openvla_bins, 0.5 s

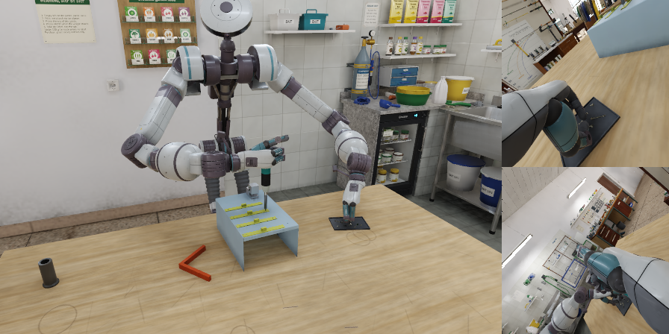R 102 -66 1237, 62 -29 73, 79 24 -57, 0, tips 86 117 98, 32 55 88, 7 55 89. L 404 224 1421, -2 95 32, 30 -30 91, 0, tips 24 -45 133, 27 -71 136, 8 -54 93. Base. Camera 752, -1 -93 -37

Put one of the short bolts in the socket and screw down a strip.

128 133 129 128 128 128 0 128 128 128 128 128 128 128 128 128 128 128 128 128 128 128 0 128 128 128 128 128 128 128 128 128 128 128 128
